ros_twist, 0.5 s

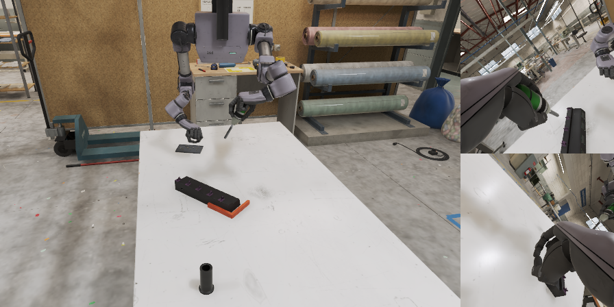R 336 -147 109, 38 8 -92, 41 88 25, 0, tips 15 40 108, 21 51 110, 5 44 66, -12 41 59, -27 39 54. L 648 51 381, -4 -42 -91, 8 90 -42, 29, tips 15 -24 124, 22 -68 125, 5 -68 125, -12 -43 56, -28 -40 51. Base. Camera 1882 -49 831, -89 5 -45, 5 100 2

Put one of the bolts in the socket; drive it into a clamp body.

right_twist: {linear: {x: 0.177, y: 0.074, z: 0.070}, angular: {x: 0.05, y: -0.42, z: 0.56}}
right_gripper: {position: 0.000}
right_thumb: {thumb_x: 0.000, thumb_y: 0.000, thumb_z: 0.000}
right_index: {index_x: 0.000, index_y: 0.000, index_z: 0.000}
right_middle: {middle_x: 0.000, middle_y: 0.000, middle_z: 0.000}
right_ring: {ring_x: 0.000, ring_y: 0.000, ring_z: 0.000}
right_little: {little_x: 0.000, little_y: 0.000, little_z: 0.000}
left_twist: {linear: {x: 0.000, y: 0.000, z: 0.000}, angular: {x: 0.00, y: 0.00, z: 0.00}}
left_gripper: {position: 0.014}
left_thumb: {thumb_x: 0.000, thumb_y: 0.000, thumb_z: 0.000}
left_index: {index_x: 0.000, index_y: 0.000, index_z: 0.000}
left_middle: {middle_x: 0.000, middle_y: 0.000, middle_z: 0.000}
left_ring: {ring_x: 0.000, ring_y: 0.000, ring_z: 0.000}
left_little: {little_x: 0.000, little_y: 0.000, little_z: 0.000}
cmd_vel: {linear: {x: 0.000, y: 0.000}, angular: {z: 0.000}}
